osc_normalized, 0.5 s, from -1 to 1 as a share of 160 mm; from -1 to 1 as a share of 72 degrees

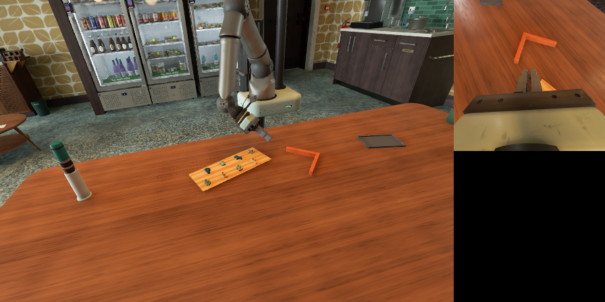R 466 -130 76, 51 64 -58, 85 -46 24, 6. Base. Camera 1220 -443 522, -84 15 -53, 22 97 -8

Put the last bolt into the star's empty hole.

[-0.122, -0.560, -0.069, 0.238, 0.032, -0.235, 0.94, 0.000, 0.000, 0.000]
